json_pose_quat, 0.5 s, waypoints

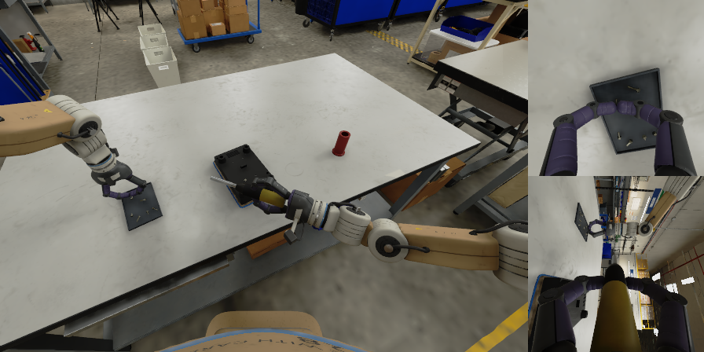R 405 32 156, 38 93 2, -1 -2 100, 23, tips 0 -21 129, 0 18 130. L 486 422 10, 0 0 -100, 33 -94 0, 0, tips 0 9 128, 0 -7 127. Base. Head 0 50. Camera 102 1 576, 64 0 -77, 0 -100 0
{"right": {"position": [0.405, 0.032, 0.156], "rotation": [0.137, 0.134, 0.688, 0.700], "gripper": 0.023, "thumb": [0.000, -0.021, 0.129], "index": [0.000, 0.018, 0.130]}, "left": {"position": [0.486, 0.422, 0.010], "rotation": [0.001, -0.986, -0.166, -0.001], "gripper": 0.000, "thumb": [0.000, 0.009, 0.128], "index": [0.000, -0.007, 0.127]}, "base": [0.000, 0.000, 0.000], "head": [0.001, 0.873]}

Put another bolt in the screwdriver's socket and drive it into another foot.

{"right": {"position": [0.404, 0.033, 0.157], "gripper": 0.008, "thumb": [0.000, -0.003, 0.117], "index": [0.000, -0.010, 0.111]}, "left": {"position": [0.487, 0.421, 0.005], "rotation": [0.001, -0.984, -0.177, 0.001], "gripper": 0.009, "thumb": [0.000, 0.013, 0.130], "index": [0.000, -0.013, 0.130]}}
